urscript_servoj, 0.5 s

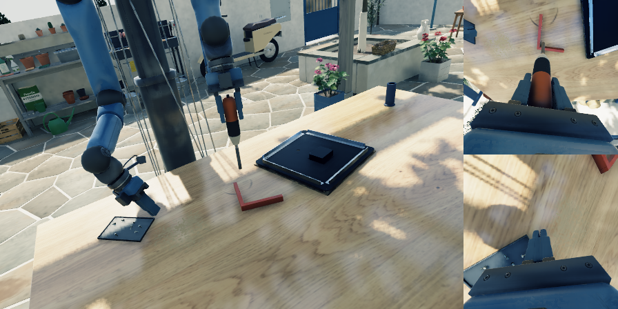R joints 19 -4 88 27 -82 32, 430 -233 807, 19 40 -90, 77 50 39, 2. L joints -22 14 113 -1 -110 0, 511 40 1045, 28 -11 -95, 38 93 1, 39. Torso joints 776. Base. Camera 1183 -272 1342, -80 35 -49, 47 87 -16
servoj([0.3402, -0.0664, 1.5398, 0.4667, -1.4348, 0.5553]) # right
rq_move(248) # right
servoj([-0.3912, 0.2405, 1.9790, -0.0090, -1.9131, -0.0016]) # left
rq_move(149) # left
set_torso([0.776])
set_base([0.000, 0.000, 0.0000])

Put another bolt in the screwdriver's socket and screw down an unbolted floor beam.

servoj([0.3137, -0.0022, 1.5011, 0.0138, -1.4956, 0.5026]) # right
rq_move(243) # right
servoj([-0.3917, 0.2407, 1.9833, -0.0095, -1.9172, -0.0014]) # left
rq_move(175) # left
set_base([0.000, 0.000, 0.0002])
